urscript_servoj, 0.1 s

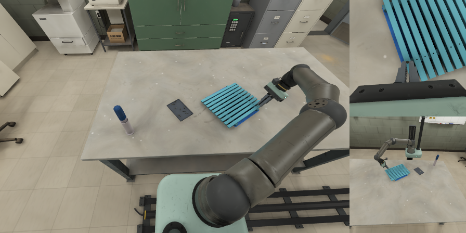R joints 61 70 48 53 -26 92 -134, 523 -374 51, -14 44 -89, 95 30 0, 6. Torso joints 429. Base. Camera 5 149 670, 57 -1 -82, -2 -100 0
servoj([1.0690, 1.2158, 0.8368, 0.9174, -0.4587, 1.6042, -2.3326])
rq_move(241)
set_torso([0.429])
set_base([0.000, 0.000, 0.0000])

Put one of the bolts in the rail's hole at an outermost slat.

servoj([1.0671, 1.2195, 0.8355, 0.9146, -0.4595, 1.6027, -2.3335])
rq_move(255)
